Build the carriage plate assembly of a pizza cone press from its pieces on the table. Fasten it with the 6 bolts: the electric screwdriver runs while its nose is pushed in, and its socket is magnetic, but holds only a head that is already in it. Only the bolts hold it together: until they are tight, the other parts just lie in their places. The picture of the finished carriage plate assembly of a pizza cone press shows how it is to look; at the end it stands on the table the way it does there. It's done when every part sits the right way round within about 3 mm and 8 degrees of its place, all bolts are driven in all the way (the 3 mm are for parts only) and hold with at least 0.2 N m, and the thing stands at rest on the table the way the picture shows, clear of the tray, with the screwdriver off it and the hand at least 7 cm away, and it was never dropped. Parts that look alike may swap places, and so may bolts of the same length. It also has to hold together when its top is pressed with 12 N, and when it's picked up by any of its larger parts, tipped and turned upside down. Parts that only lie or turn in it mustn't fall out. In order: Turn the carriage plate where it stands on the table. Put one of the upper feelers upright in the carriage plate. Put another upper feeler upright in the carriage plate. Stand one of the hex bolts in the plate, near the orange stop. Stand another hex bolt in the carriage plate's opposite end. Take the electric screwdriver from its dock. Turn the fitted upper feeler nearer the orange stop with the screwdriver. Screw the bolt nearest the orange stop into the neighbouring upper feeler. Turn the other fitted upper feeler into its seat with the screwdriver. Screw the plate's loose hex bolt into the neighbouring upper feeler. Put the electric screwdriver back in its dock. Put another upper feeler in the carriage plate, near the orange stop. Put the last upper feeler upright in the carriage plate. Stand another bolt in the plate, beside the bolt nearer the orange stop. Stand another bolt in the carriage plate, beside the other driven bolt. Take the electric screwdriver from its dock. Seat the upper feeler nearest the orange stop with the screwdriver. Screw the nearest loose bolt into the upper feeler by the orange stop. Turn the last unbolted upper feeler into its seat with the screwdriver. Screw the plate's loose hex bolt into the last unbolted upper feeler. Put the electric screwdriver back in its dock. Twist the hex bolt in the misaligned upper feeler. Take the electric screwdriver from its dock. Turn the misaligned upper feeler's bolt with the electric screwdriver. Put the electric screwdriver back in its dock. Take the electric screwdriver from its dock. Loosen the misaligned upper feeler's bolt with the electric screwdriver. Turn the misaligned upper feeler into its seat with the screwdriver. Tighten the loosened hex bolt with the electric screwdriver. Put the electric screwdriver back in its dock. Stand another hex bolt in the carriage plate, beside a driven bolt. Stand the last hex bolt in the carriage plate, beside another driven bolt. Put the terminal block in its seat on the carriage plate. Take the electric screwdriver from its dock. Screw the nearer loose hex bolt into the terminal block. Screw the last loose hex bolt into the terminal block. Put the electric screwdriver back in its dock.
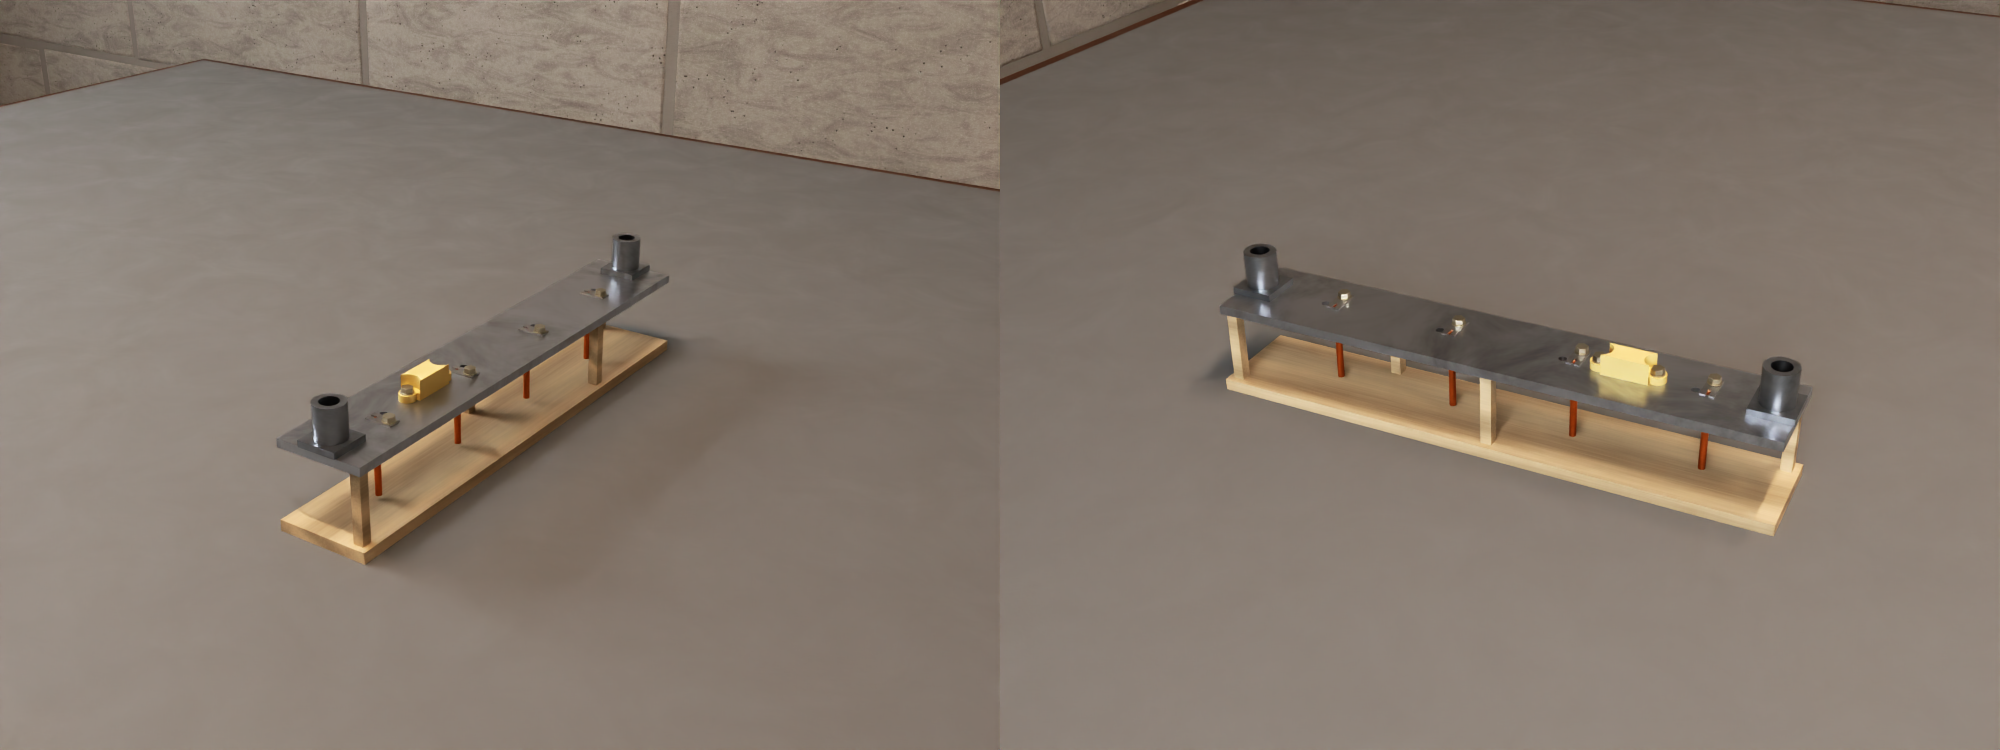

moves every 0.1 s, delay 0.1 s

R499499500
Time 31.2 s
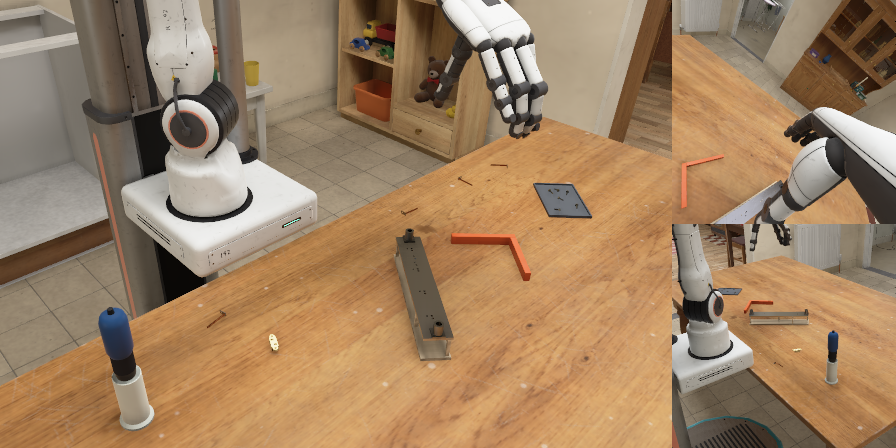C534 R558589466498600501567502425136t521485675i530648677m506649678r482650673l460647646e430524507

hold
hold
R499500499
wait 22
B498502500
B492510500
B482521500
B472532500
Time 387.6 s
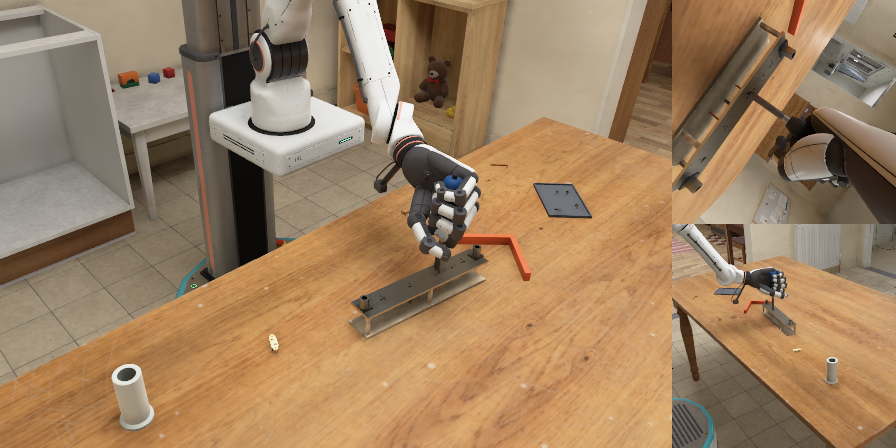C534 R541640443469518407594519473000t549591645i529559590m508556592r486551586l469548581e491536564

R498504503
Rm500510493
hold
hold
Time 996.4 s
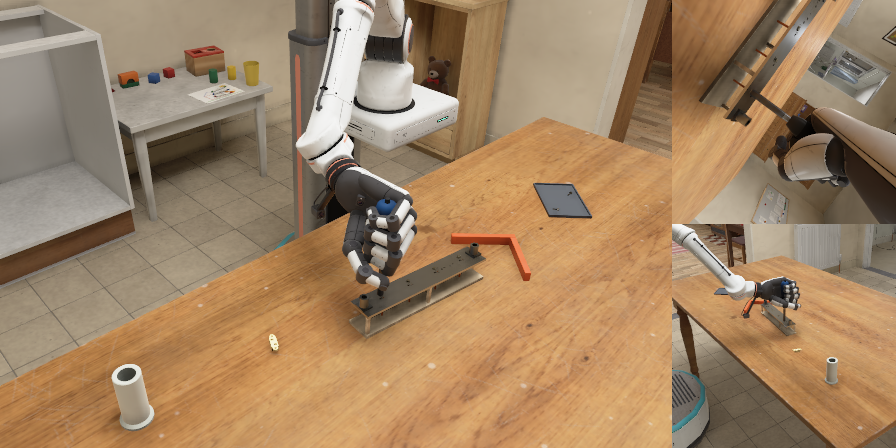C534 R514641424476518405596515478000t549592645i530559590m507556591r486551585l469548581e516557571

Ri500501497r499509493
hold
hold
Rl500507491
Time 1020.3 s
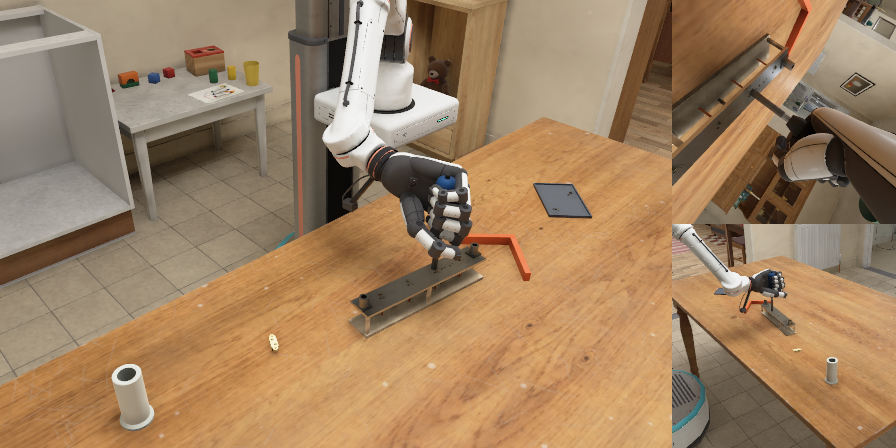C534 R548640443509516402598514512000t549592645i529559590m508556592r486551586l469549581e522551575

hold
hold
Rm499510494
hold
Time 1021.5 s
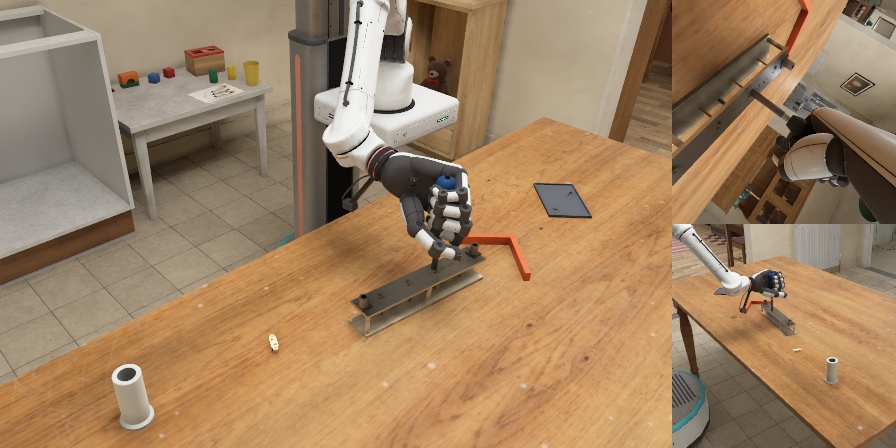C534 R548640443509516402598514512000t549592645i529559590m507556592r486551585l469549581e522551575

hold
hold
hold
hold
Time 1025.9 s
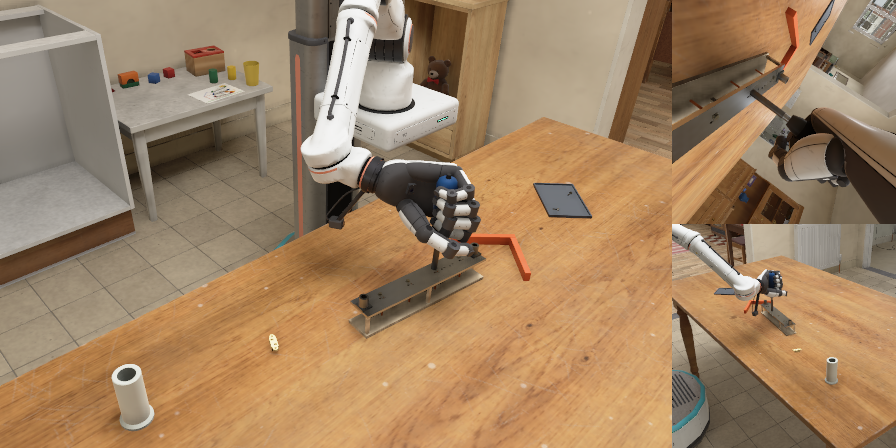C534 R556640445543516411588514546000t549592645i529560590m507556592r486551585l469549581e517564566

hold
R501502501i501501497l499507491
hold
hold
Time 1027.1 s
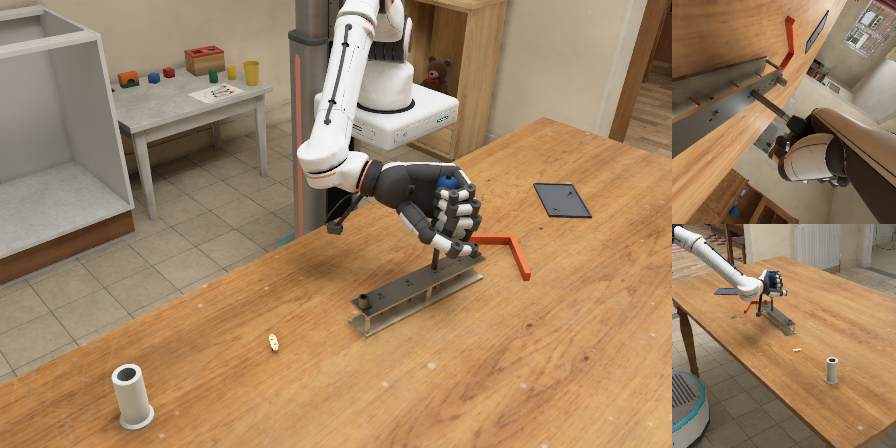C534 R557640446551516416584514553000t549592645i529560590m507556592r486551585l469548581e516566565

Rl500507491
hold
hold
hold
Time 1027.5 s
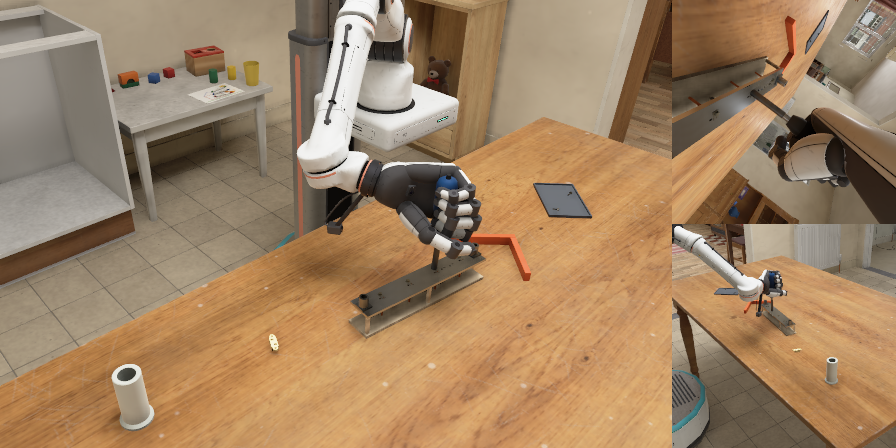C534 R557640446551516416584514553000t549592645i529560590m508556592r486551585l469548581e516566565

Ri500501498
hold
hold
hold
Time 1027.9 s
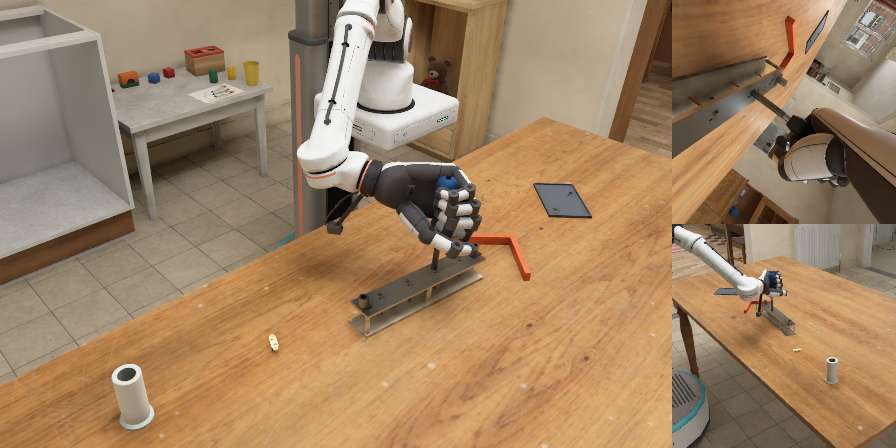C534 R557640446551516416584514553000t549592645i529560590m508556592r486551585l469548581e516566565

hold
hold
hold
hold
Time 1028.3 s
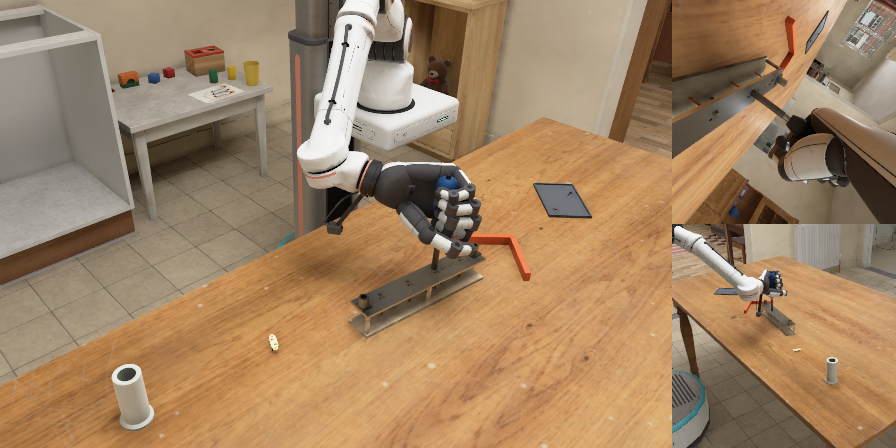C534 R557640446551516416584514553000t549592645i529560590m508556592r486551585l469548581e516566565

Rl499507492
hold
hold
Rr498509493
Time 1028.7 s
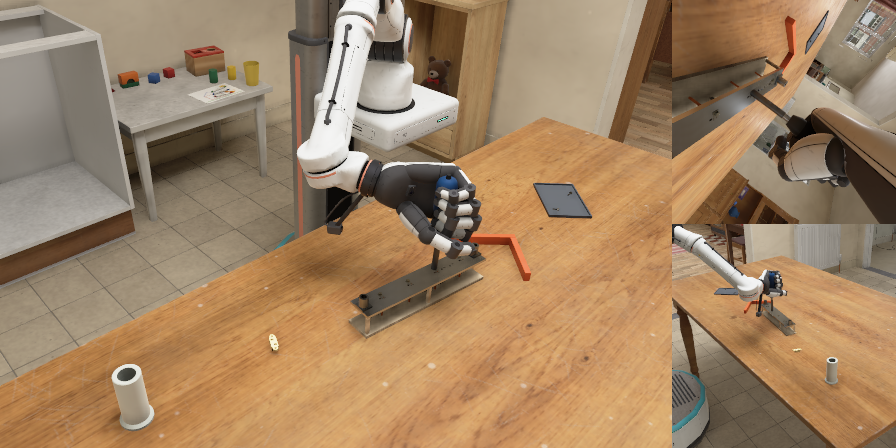C534 R557640446551516416584514553000t549592645i529560590m508556592r486551585l469548581e517566565

hold
hold
hold
hold
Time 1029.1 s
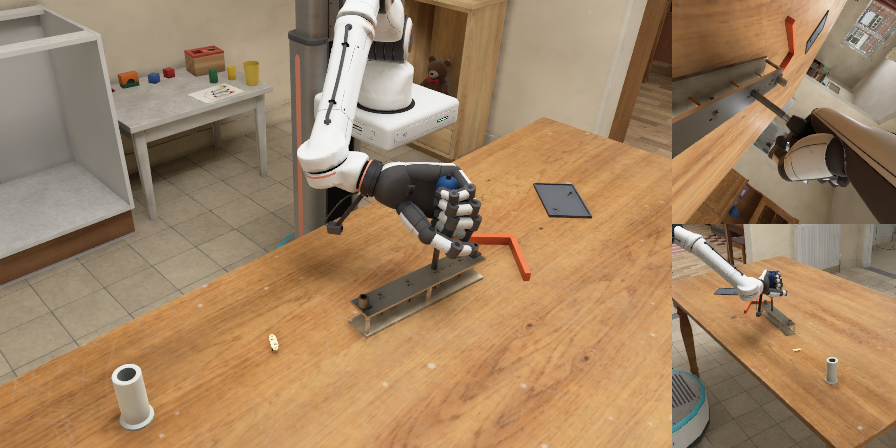C534 R557640446551516416584514553000t549592645i529560590m508556592r486551585l469549581e517566565

hold
hold
Rl500507491
hold
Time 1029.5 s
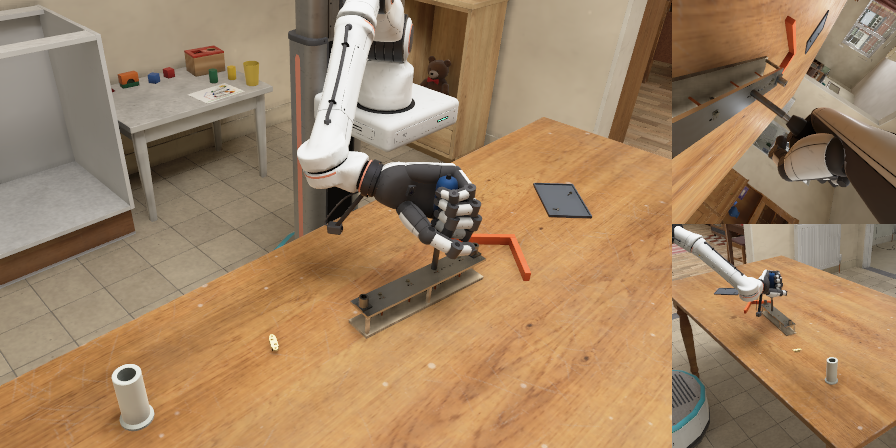C534 R557640446551515416584514553000t549592645i529560590m508556592r486551585l469549581e517566565

hold
Rr499509493
hold
hold
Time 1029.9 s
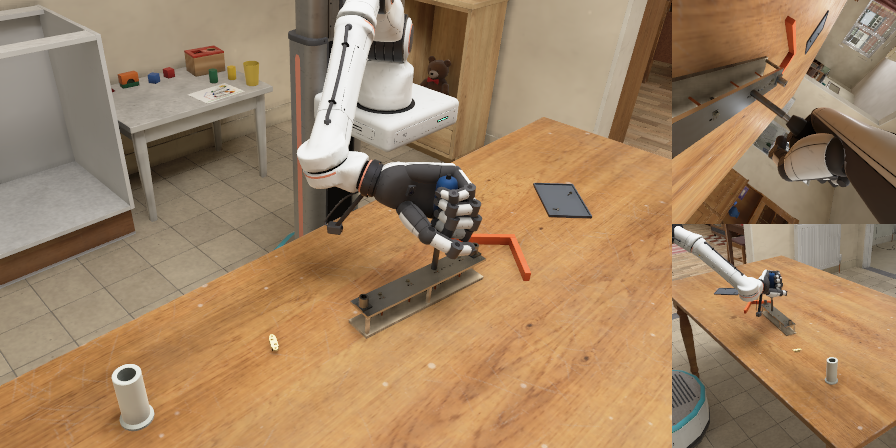C534 R557640446551516416584514553000t549592645i529560590m508556592r486551585l469549581e517566565

hold
hold
hold
hold
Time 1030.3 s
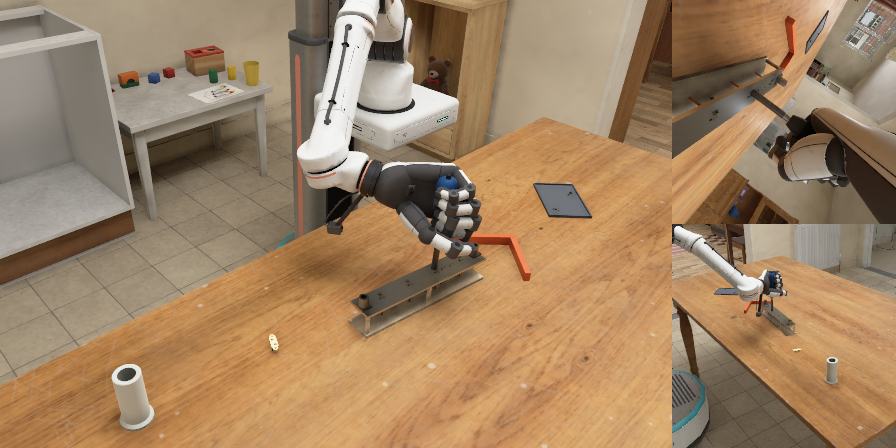C534 R557640446551516416584514553000t549592645i529560590m508556592r486551585l469549581e517566565

hold
hold
Ri499501497
hold
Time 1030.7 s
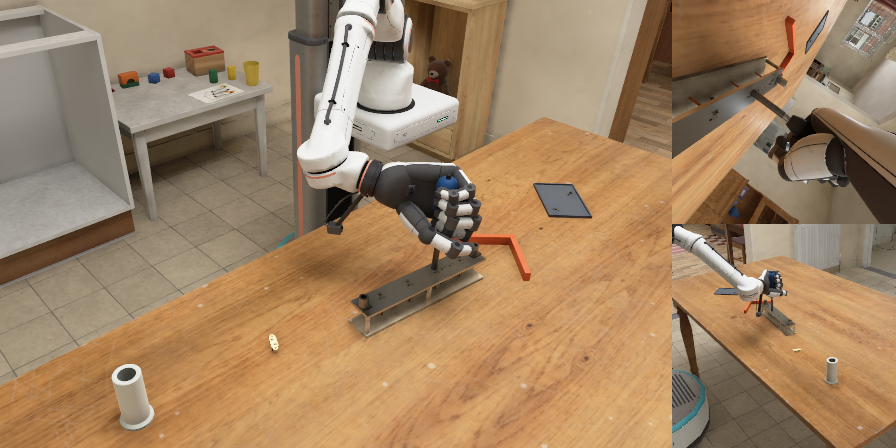C534 R557640446551516416584514553000t549592645i529560590m508556592r486551585l469549581e517566565

hold
hold
Ri500501497
R501501502499499500500
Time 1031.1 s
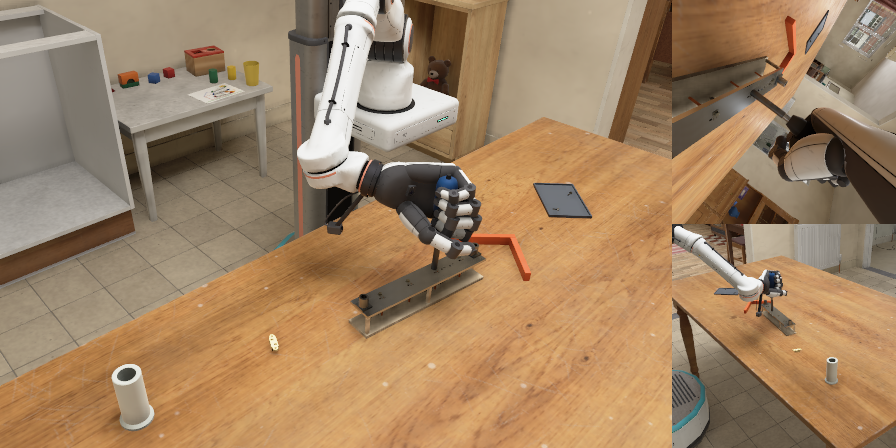C534 R557640446551515416584514553000t549592645i529560590m508556592r486551585l469549581e517566565

R501500502500500500500
Ri501501497
R501501503l499507492
hold
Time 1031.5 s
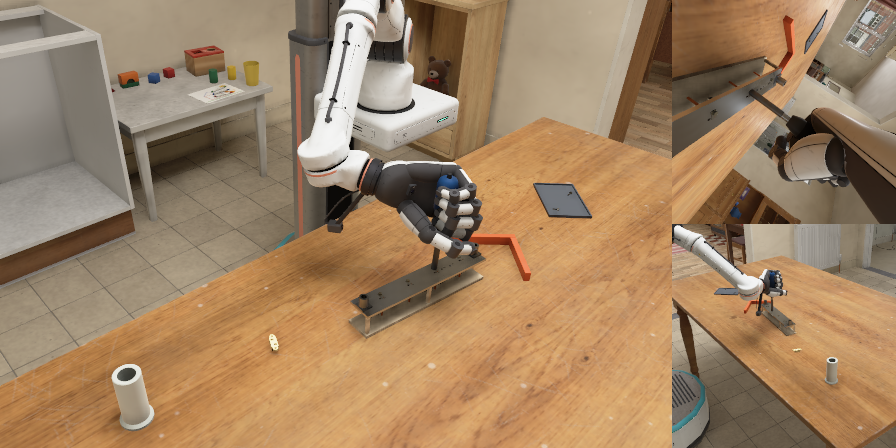C534 R557640445551517416584513553000t549592645i529559590m508556592r486551585l469549581e517566565

Rr499510494
hold
hold
hold
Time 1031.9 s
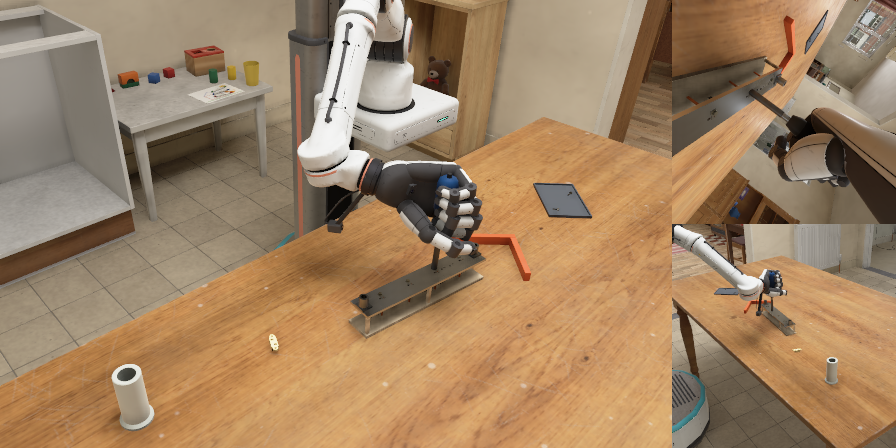C534 R557640446551516416583514553000t549592645i529559590m508556592r486551586l469549581e517565565

Ri500502497
Rr499509493
Rl500507491
R500501502500500500500
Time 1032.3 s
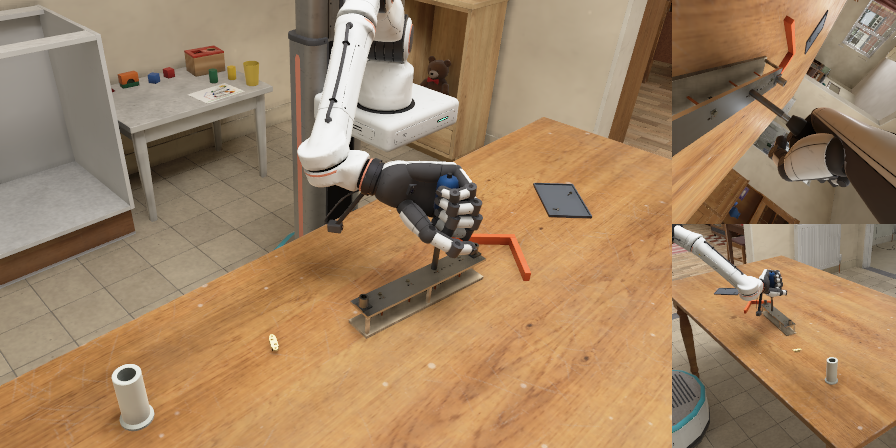C534 R557640446551516416583514553000t549592645i529560590m508556592r486551586l469549581e517565565

hold
hold
Rr499509493
hold
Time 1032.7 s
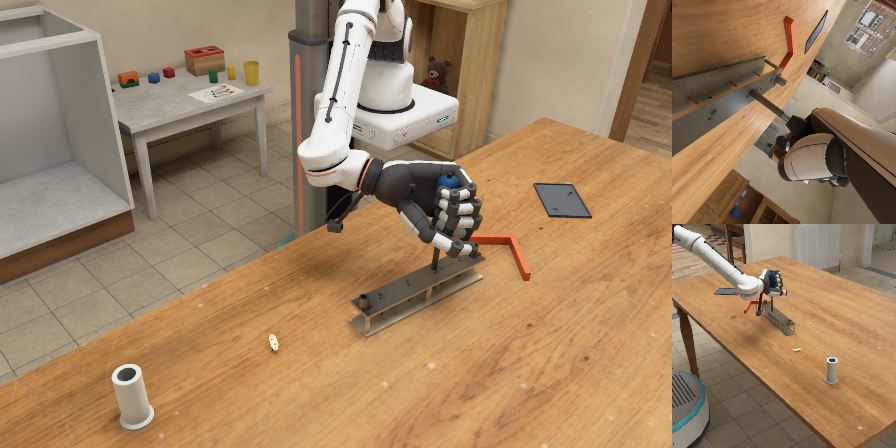C534 R557640446551516416583514553000t549592645i529560590m508556592r486551585l469549581e517565565

R500501502500499500500
hold
hold
hold
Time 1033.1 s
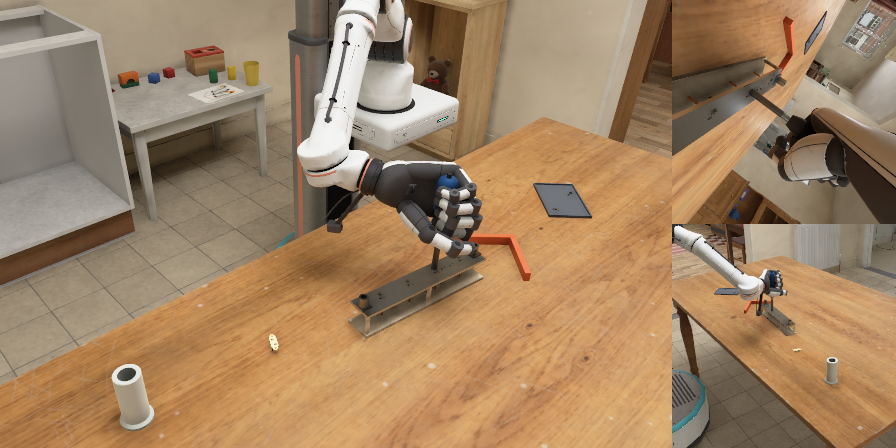C534 R557640445552517416583514554000t549592645i529560590m508556592r486551585l469549581e517566565

Ri500501497
hold
R501501502499499500500
R504501504499494500500r499509492
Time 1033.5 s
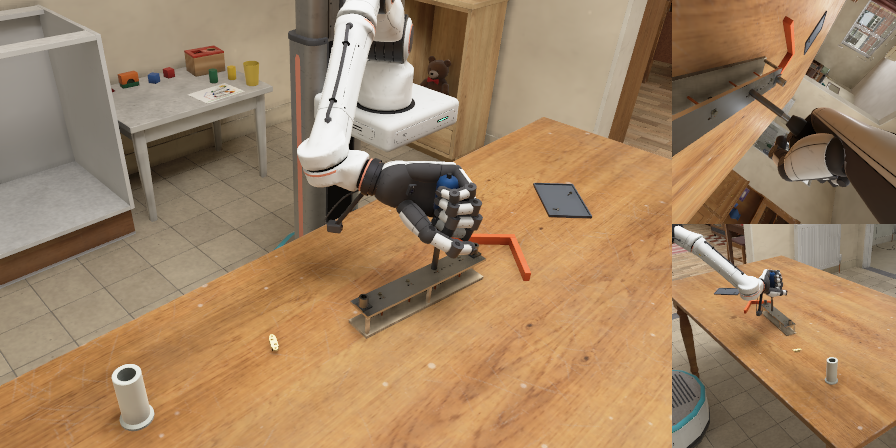C534 R557640445552517416583513554000t549592645i529560590m508556592r486551585l469549581e517566565

R508501505499489500500
R509501505500486500500
R509501506500486500500l499507492
R509501507499486499500r499509493
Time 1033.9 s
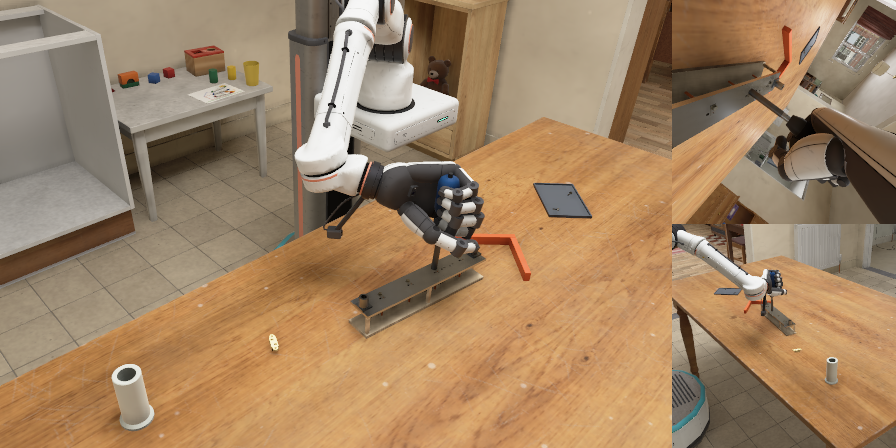C534 R560640447560517422577514562000t549592645i529560590m508556592r486551585l469549581e516572561

R508500507499486499500m499509494
R505501505499492499500
hold
hold
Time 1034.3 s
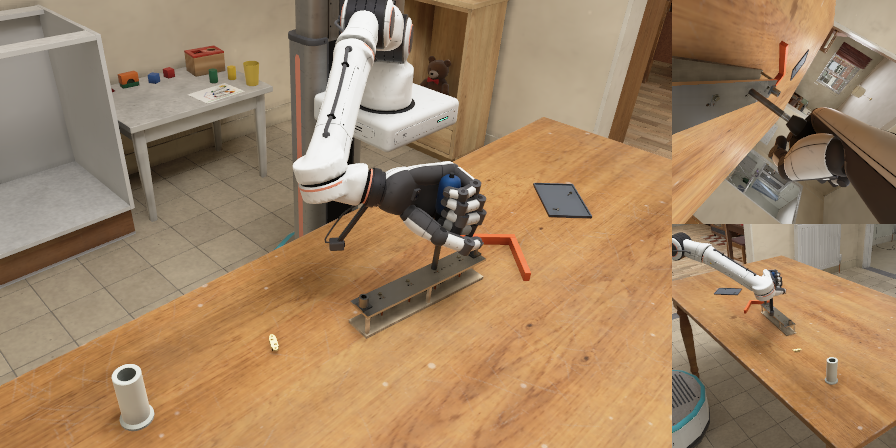C534 R563640450574517435563514576000t549592645i529559590m508556592r486551585l469548581e516581557

hold
R501500501
Rm500509494
hold
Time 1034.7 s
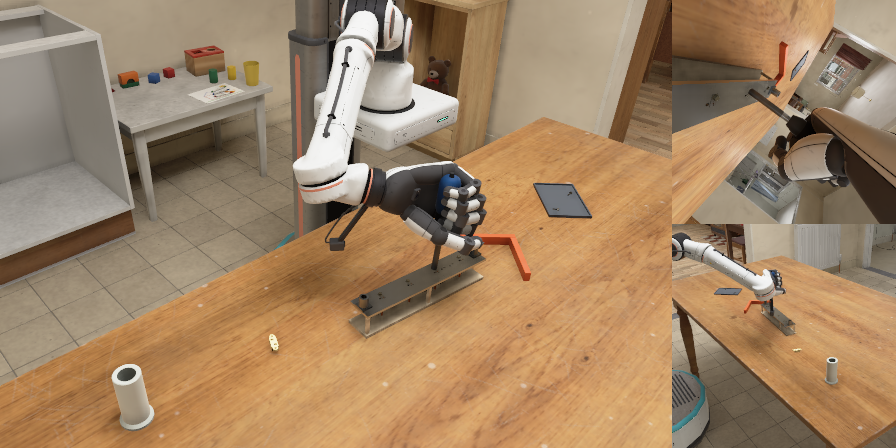C534 R563640450575517436563514577000t549592645i529559590m507556591r486551585l469549581e516582557

hold
hold
hold
hold
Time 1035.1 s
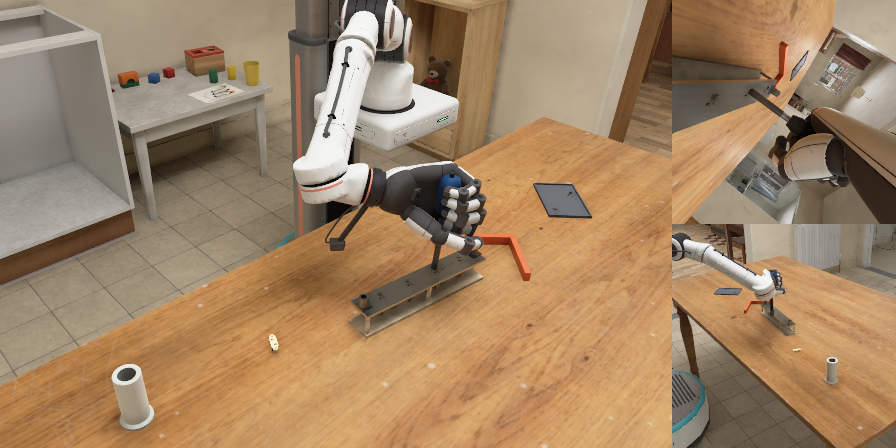C534 R564640450575517436563514577000t549592645i529559590m508556591r486551585l469549581e516582557

Ri500502498
Rr498509494
hold
hold
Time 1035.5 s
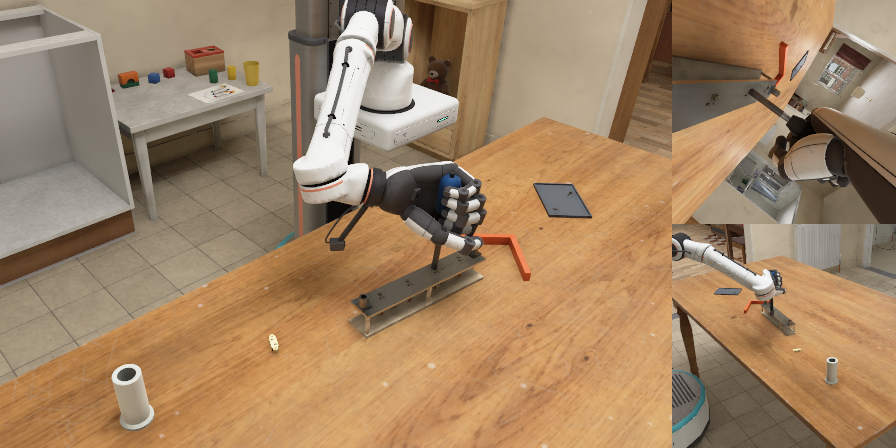C534 R563640450575517436563514577000t549592645i529560590m508556591r486551585l469549581e516582557

Rl500507491
Rr499509493
Rm500510494
hold
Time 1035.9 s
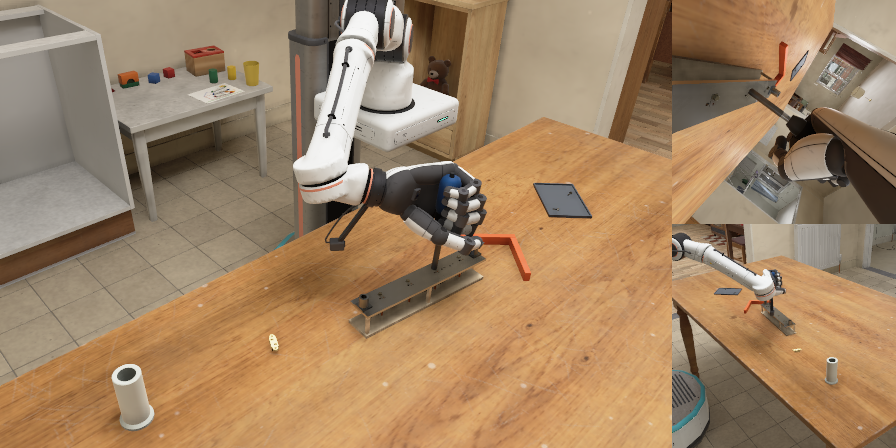C534 R564640450575517436563514577000t549592645i529560590m508556592r486551585l469549581e516582557

hold
hold
hold
hold
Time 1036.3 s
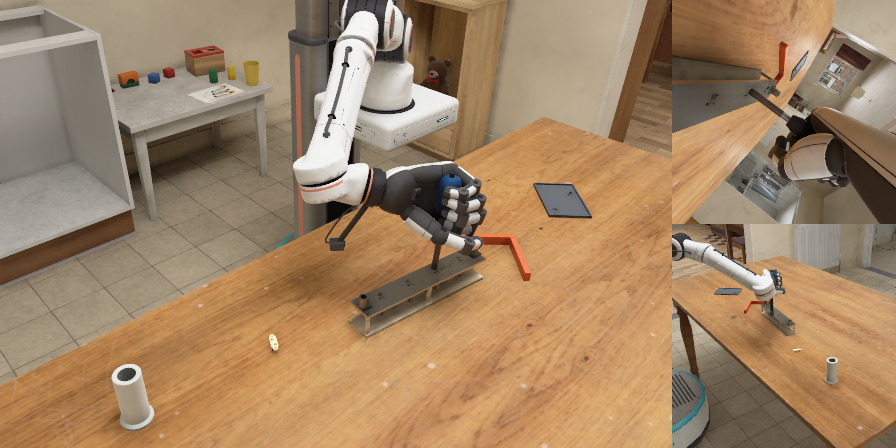C534 R564640450575517436563514577000t549592645i529560590m508556592r486551585l469549581e516582557

hold
hold
hold
hold
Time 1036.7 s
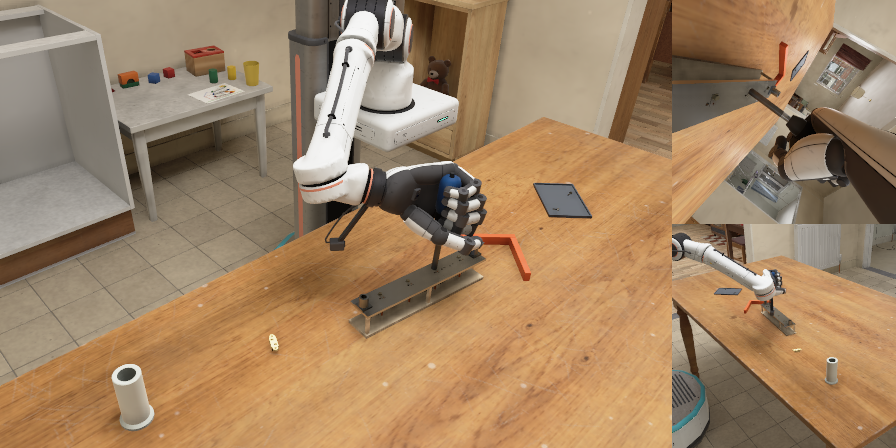C534 R564640450575517436563514577000t549592645i529560590m508556592r486551585l469549581e516582557

hold
hold
hold
Rl499507491
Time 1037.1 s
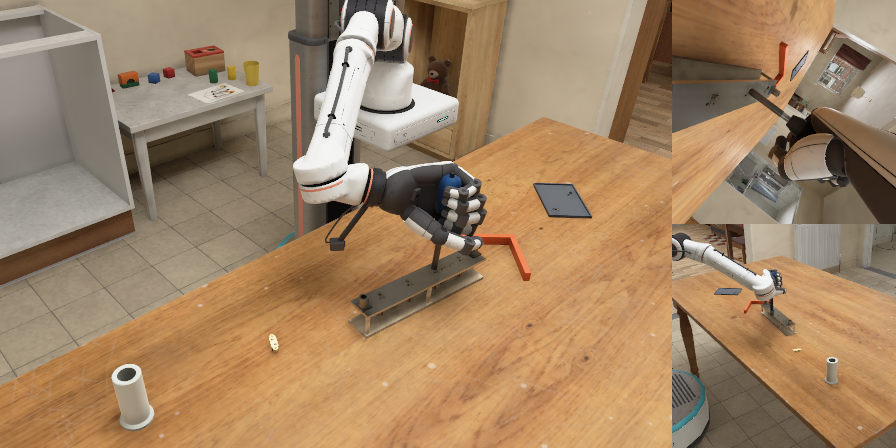C534 R564640450575517436563514577000t549592645i529560590m508556592r486551585l469549581e516582557

hold
hold
hold
Ri500501497m499509494
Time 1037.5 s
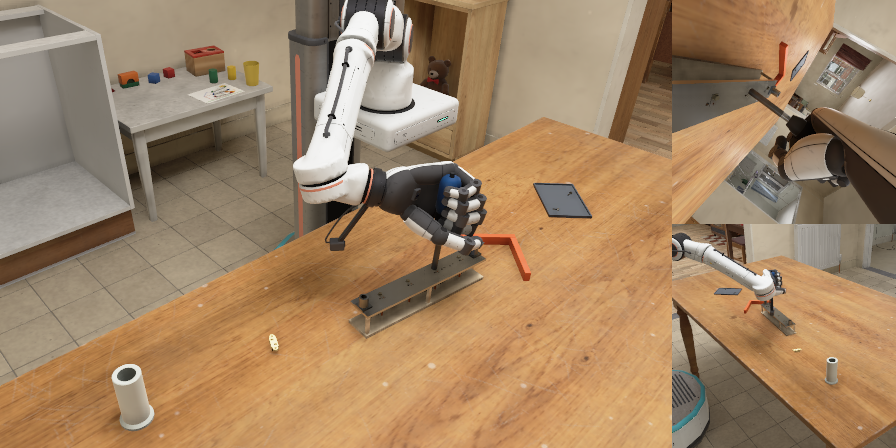C534 R564640450575517436562514577000t549592645i529560590m508556592r486551585l469549581e516582557

hold
hold
hold
hold
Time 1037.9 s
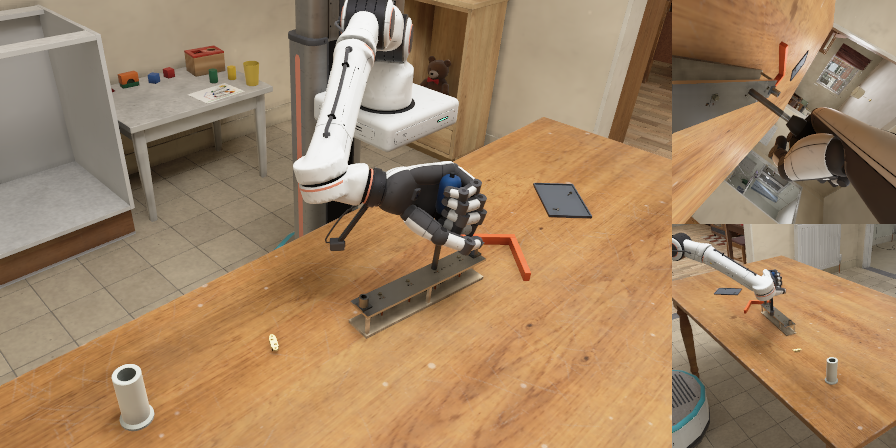C534 R564640450575517436563514577000t549592645i529559590m507556592r486551585l469549581e516582557

hold
hold
hold
Rl500507491
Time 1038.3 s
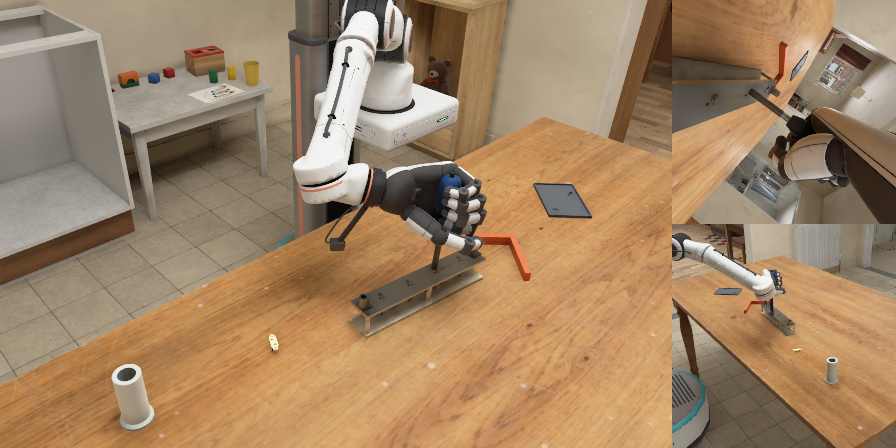C534 R564640450575517436563514577000t549592645i529559590m507556592r486551585l469549581e516582557

hold
Rr499509492
hold
hold
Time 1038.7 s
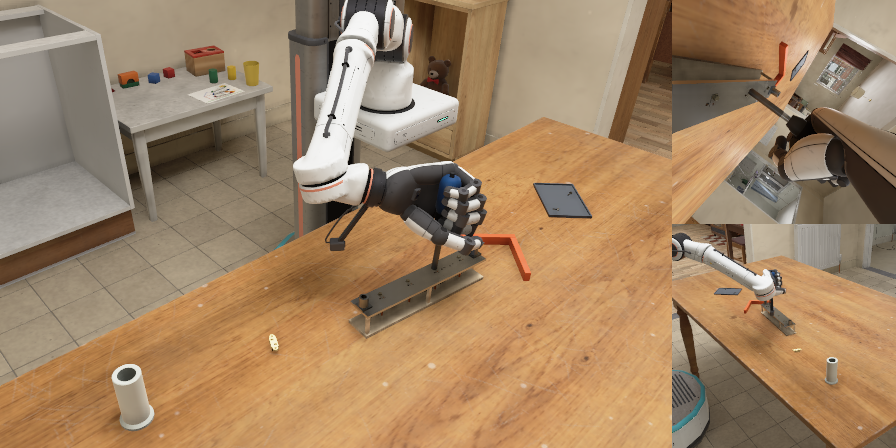C534 R564640450575517436563514577000t549592645i529559590m507556592r486551585l469549581e516582557

R499500500500504499500m500510494r499509493
R495500497500510499500
R493500496499515499500
R491500496499516499500
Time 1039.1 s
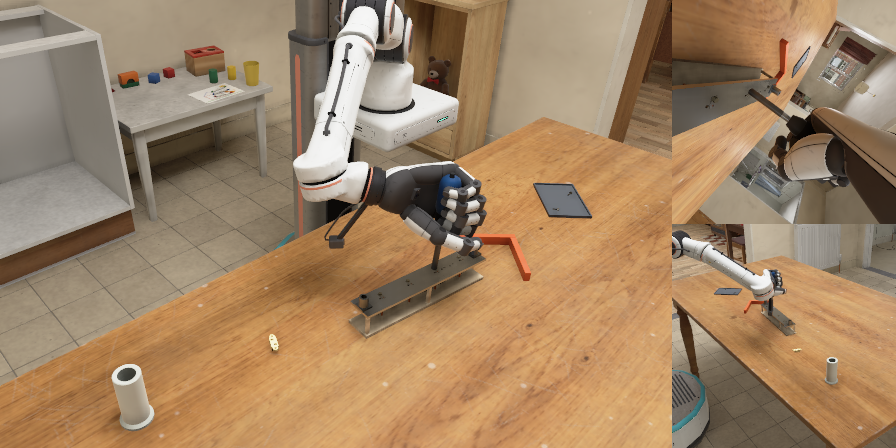C534 R563640449572517433566514574000t549592645i529559590m508556591r486551585l469549581e516578558

R491500496499516499500
R491500495499516500500i501502498
R492500496499516500500
R492499498499516500500
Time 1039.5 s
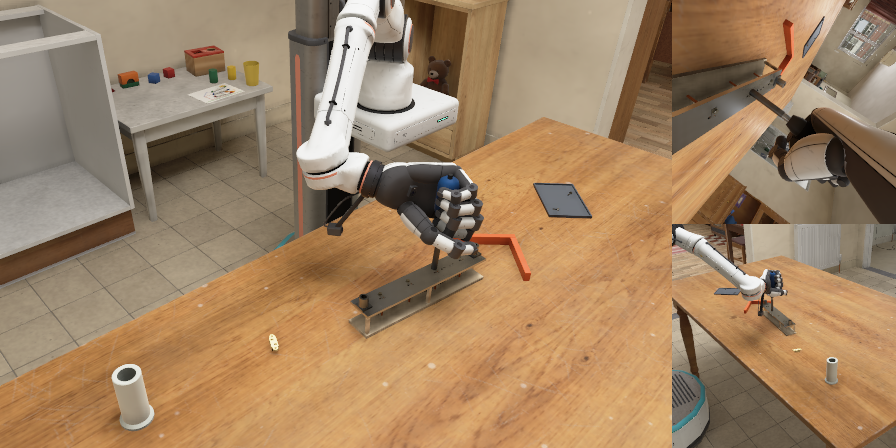C534 R558640445552517416583513554000t549592645i529560590m508556592r486551585l469548581e517566564

R492500499499516500500
R491500500498516500500l499507491
R493500501498511500500i500502498
R497500501499505500500
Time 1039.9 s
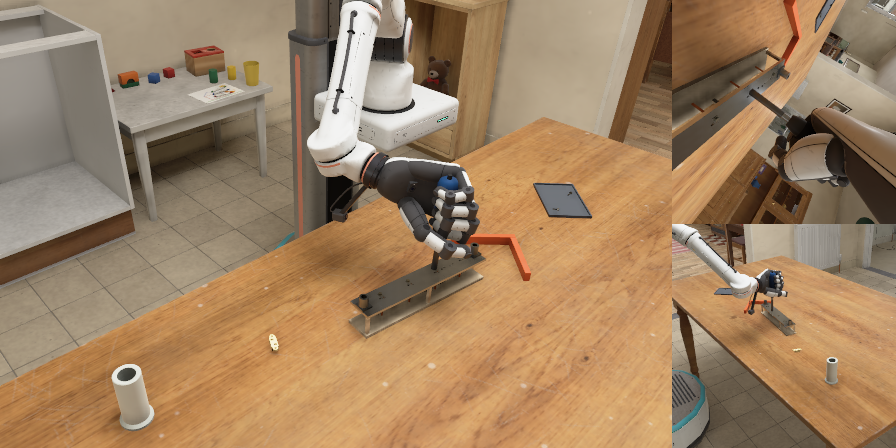C534 R553640443531517406593514533000t549592645i530560590m508556592r486551585l469549581e519557570

hold
hold
Ri499501497
hold
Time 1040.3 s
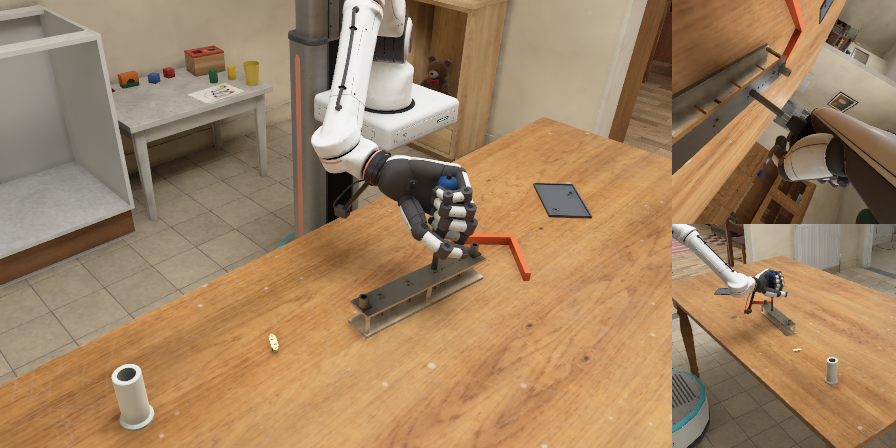C534 R552640443526518405595514529000t549592645i530560590m508556592r486551585l469548581e520556571

R498500501499504499500
R494501501499511500500
R492500501499515500500
R490500502498517500500
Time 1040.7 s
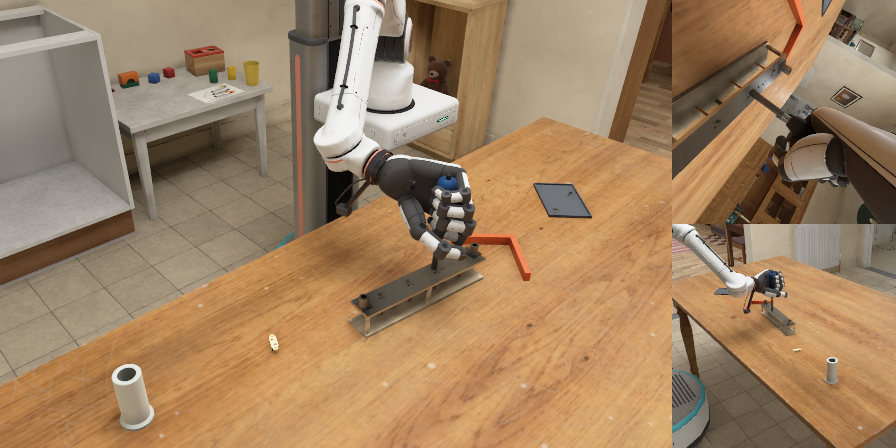C534 R550641443519518403597514522000t549592645i529560590m508556592r486551585l469548581e521554573

R491501503499514500500
R496501502499507500500i501501497
Rr499509493
hold
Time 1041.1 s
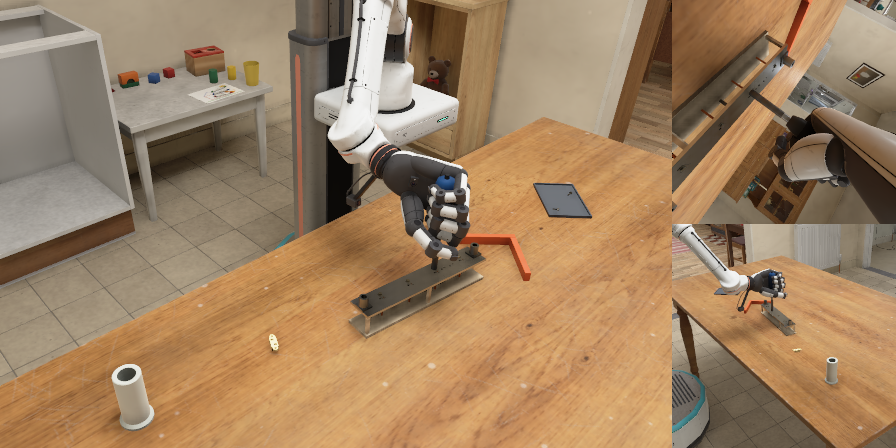C534 R546640442502517402599514504000t549592645i529560590m508556592r486551585l469548581e523549577

hold
Rm500509493
Rl500507492
hold
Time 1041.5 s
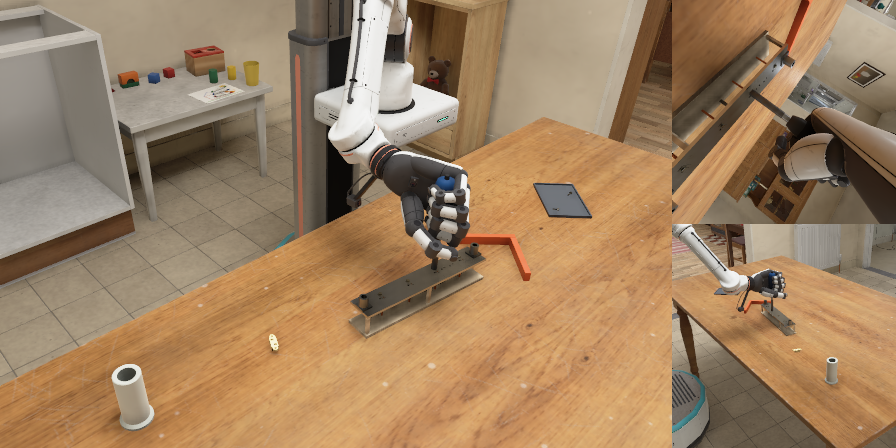C534 R546641442501518402599514504000t549592645i530559590m508556592r486551585l469548581e523549577

Ri500502497
hold
hold
hold
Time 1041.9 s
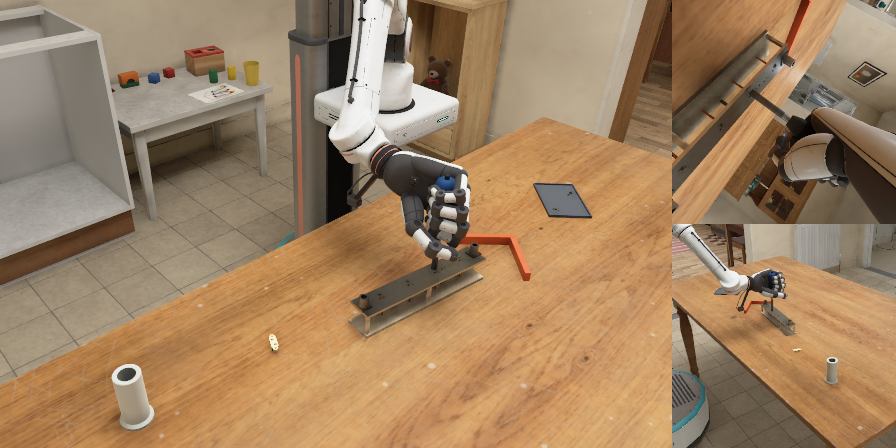C534 R546641442501518402599514503000t549592645i529560590m508556592r486551585l469549581e523549577

hold
hold
hold
hold
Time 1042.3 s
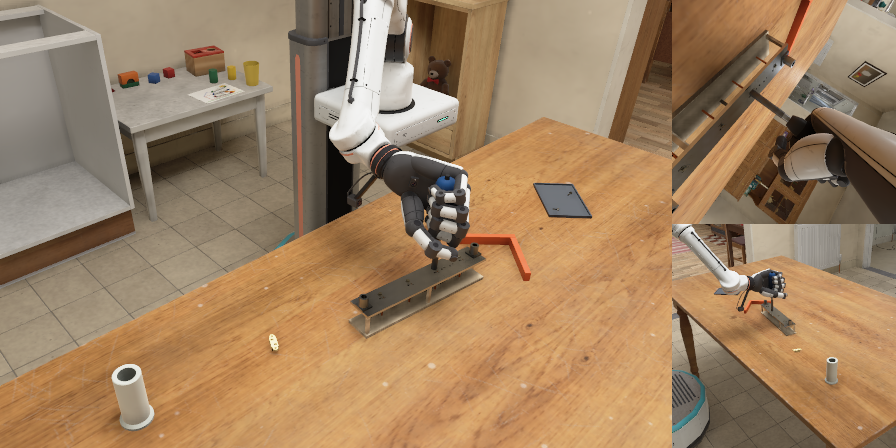C534 R546641442501518402599514503000t549592645i529560590m508556592r486551585l469549581e523549577

Ri499502497
hold
hold
hold
